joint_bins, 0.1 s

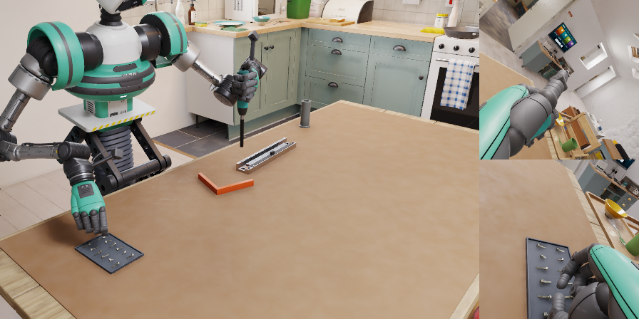R joints -10 39 5 122 13 -64 48, 458 -351 28, 16 5 -99, 89 -43 12, 0, tips 18 37 106, 19 58 107, 7 43 71, -9 40 63, -21 39 57. L joints 42 35 -25 108 94 -40 56, 532 13 366, -16 -99 1, -99 16 4, 0, tips 64 -96 79, 22 -52 85, 5 -49 85, -12 -48 85, -30 -57 82. Torso joints 235. Base. Camera 1334 -843 658, -60 69 -41, 75 66 1

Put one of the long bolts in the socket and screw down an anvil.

128 128 128 128 128 128 128 4 128 128 128 128 128 128 128 128 128 128 128 129 128 128 129 128 128 128 128 128 128 128 0 128 128 128 128 128 128 128 128 128 128 128 128 128 128 128 128 128 128 128
